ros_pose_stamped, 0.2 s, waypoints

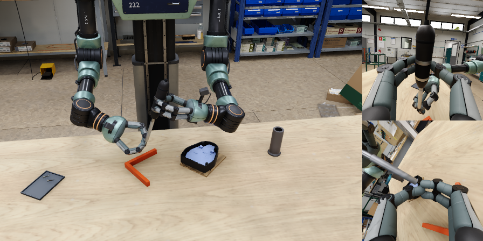R 447 -63 123, 39 85 -34, 54 -52 -67, 0, tips 0 -4 129, 12 4 130, -12 3 130. L 451 -15 275, 2 -95 31, -100 -1 3, 24, tips 0 22 145, 12 -19 146, -12 -20 146. Base. Camera 1280 -54 720, -85 11 -52, 12 99 0
right_pose: {position: {x: 0.4475, y: -0.0629, z: 0.1233}, orientation: {x: -0.807, y: -0.141, z: -0.326, w: 0.471}}
right_gripper: {position: 0.0000}
right_thumb: {thumb_x: 0.0000, thumb_y: -0.0040, thumb_z: 0.1288}
right_index: {index_x: 0.0115, index_y: 0.0037, index_z: 0.1301}
right_middle: {middle_x: -0.0115, middle_y: 0.0032, middle_z: 0.1300}
left_pose: {position: {x: 0.4511, y: -0.0150, z: 0.2746}, orientation: {x: 0.427, y: -0.405, z: 0.569, w: 0.574}}
left_gripper: {position: 0.0241}
left_thumb: {thumb_x: 0.0000, thumb_y: 0.0217, thumb_z: 0.1445}
left_index: {index_x: 0.0115, index_y: -0.0192, index_z: 0.1461}
left_middle: {middle_x: -0.0115, middle_y: -0.0196, middle_z: 0.1461}
base: {forward: 0.0000, left: 0.0000, turn_left: 0.000}

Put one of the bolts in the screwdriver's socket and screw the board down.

right_pose: {position: {x: 0.4476, y: -0.0638, z: 0.1231}, orientation: {x: -0.808, y: -0.169, z: -0.291, w: 0.483}}
right_thumb: {thumb_x: 0.0000, thumb_y: 0.0008, thumb_z: 0.1257}
right_index: {index_x: 0.0115, index_y: -0.0001, index_z: 0.1281}
right_middle: {middle_x: -0.0115, middle_y: 0.0001, middle_z: 0.1285}
left_pose: {position: {x: 0.4509, y: -0.0150, z: 0.2755}, orientation: {x: 0.426, y: -0.404, z: 0.570, w: 0.575}}
left_gripper: {position: 0.0091}
left_thumb: {thumb_x: 0.0000, thumb_y: -0.0054, thumb_z: 0.1312}
left_index: {index_x: 0.0115, index_y: 0.0025, index_z: 0.1380}
left_middle: {middle_x: -0.0115, middle_y: 0.0030, middle_z: 0.1364}
